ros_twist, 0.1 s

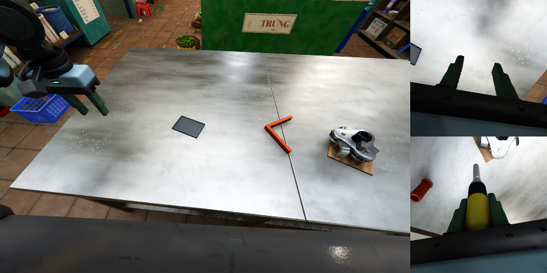R 481 -613 275, 11 -11 -99, 73 68 1, 32. L 489 333 171, 1 0 -100, -1 100 0, 49. Base. Camera 211 3 458, 57 3 -82, 5 -100 0

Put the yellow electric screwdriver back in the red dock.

right_twist: {linear: {x: -0.119, y: -0.169, z: 0.052}, angular: {x: 0.01, y: -0.02, z: -0.73}}
right_gripper: {position: 0.001}
left_twist: {linear: {x: 0.000, y: 0.000, z: 0.000}, angular: {x: 0.00, y: 0.00, z: 0.00}}
left_gripper: {position: 0.049}
cmd_vel: {linear: {x: 0.000, y: 0.000}, angular: {z: 0.00}}
